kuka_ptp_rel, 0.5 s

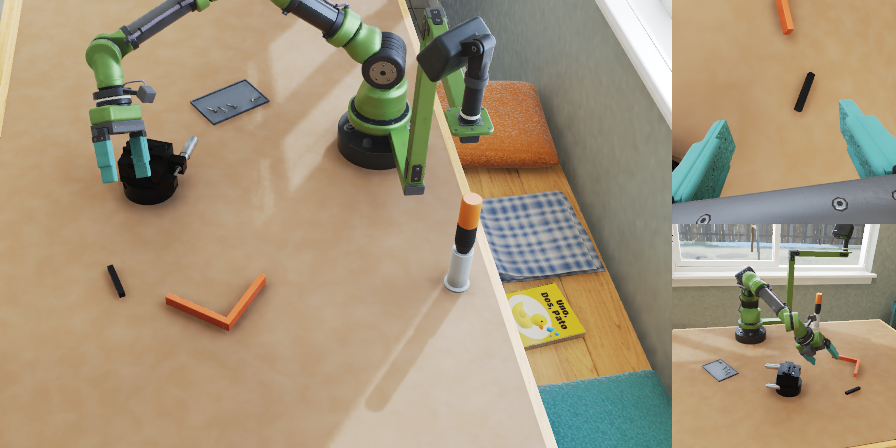R joints 13 51 40 68 -9 76 17, 509 219 151, -10 65 -75, 54 67 51, 88. Camera 364 1585 1354, -13 -70 -70, -99 14 4

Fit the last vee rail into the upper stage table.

PTP_REL {A1 -24.55, A2 4.57, A3 -10.03, A4 -15.45, A5 -24.59, A6 2.82, A7 -8.21}
GRIP(89.4)
